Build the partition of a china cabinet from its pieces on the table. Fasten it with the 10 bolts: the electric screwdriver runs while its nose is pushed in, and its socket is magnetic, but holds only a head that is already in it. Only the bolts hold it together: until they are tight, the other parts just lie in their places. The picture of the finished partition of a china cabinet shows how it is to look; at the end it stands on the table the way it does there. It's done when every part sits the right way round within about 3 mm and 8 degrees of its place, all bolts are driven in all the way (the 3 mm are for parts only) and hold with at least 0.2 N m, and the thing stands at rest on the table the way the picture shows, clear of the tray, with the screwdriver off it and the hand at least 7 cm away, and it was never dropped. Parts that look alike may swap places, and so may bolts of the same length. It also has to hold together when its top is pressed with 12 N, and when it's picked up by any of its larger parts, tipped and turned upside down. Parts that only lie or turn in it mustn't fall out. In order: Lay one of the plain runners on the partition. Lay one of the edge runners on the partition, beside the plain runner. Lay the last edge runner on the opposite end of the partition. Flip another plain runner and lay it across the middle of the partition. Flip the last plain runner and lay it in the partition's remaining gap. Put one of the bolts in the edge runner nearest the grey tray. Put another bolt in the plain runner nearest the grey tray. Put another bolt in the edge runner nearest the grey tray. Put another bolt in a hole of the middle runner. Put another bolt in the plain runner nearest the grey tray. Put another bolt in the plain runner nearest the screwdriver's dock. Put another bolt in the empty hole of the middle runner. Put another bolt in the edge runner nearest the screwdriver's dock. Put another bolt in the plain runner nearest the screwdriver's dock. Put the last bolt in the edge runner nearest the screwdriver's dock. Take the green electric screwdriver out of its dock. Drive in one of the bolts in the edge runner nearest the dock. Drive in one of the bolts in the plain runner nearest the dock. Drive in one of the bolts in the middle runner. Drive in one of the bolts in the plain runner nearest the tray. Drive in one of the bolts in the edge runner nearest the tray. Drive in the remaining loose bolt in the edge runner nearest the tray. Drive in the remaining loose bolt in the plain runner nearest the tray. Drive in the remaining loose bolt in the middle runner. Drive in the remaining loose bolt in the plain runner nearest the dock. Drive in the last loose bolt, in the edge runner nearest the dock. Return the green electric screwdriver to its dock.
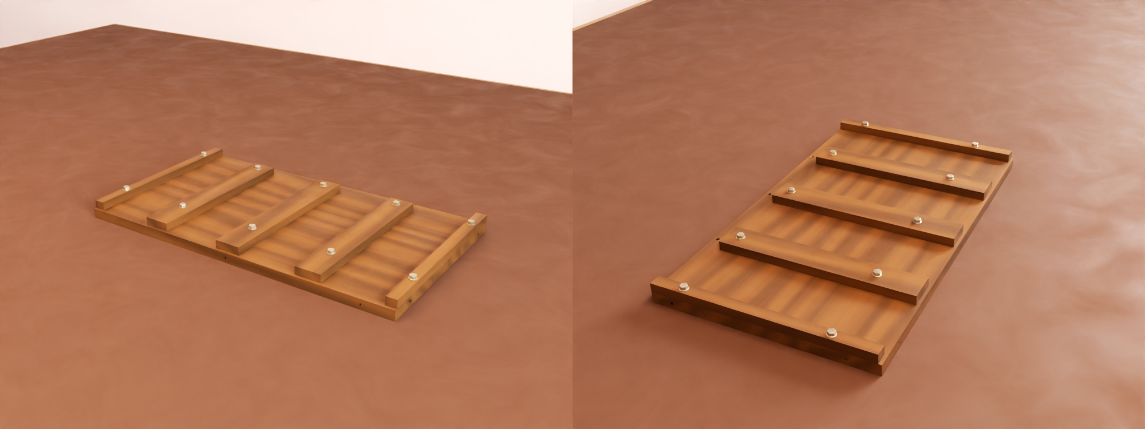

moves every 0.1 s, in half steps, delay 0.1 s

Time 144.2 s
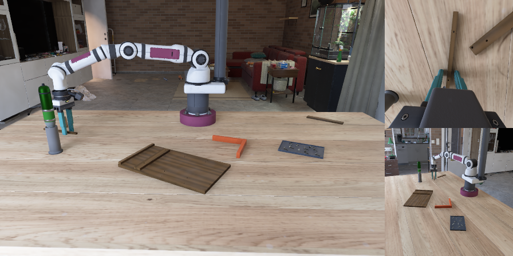C520 R370601518501600501536499593027

hold
hold
hold
hold
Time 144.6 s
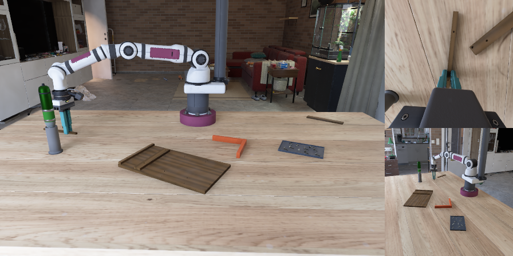C520 R370601518501600501536499593009

hold
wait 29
R502484499
R506462495
R527450480501494494500
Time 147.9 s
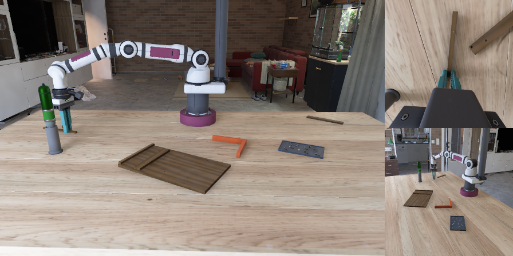C520 R370598518500600501536499593009

R554452459504488489500
R575462444505484486500
R586474438505482486500
R592482439505482486500
